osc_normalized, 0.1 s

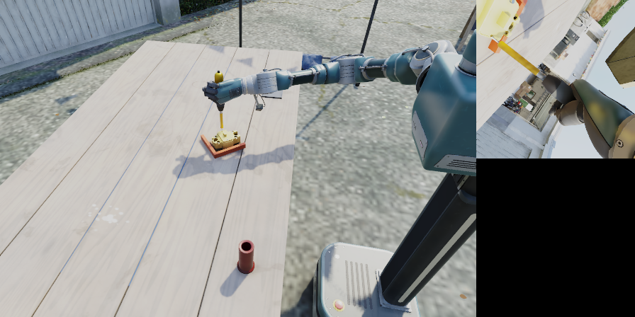R 736 -246 966, 93 -35 -6, 34 93 -10, 0, tips 10 51 119, 20 37 118, 7 40 72, -10 40 71, -22 38 68. Base. Camera 422 677 1538, 15 -71 -69, -98 -20 -1

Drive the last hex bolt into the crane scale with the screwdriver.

[0.002, -0.001, -0.006, 0.000, 0.000, 0.000, 0.99, 0.000, 0.000, 0.000, 0.000, 0.000, 0.000, 0.000, 0.000, 0.000, 0.000, 0.000, 0.000, 0.000, 0.000, 0.000, 0.000, 0.000, 0.000]
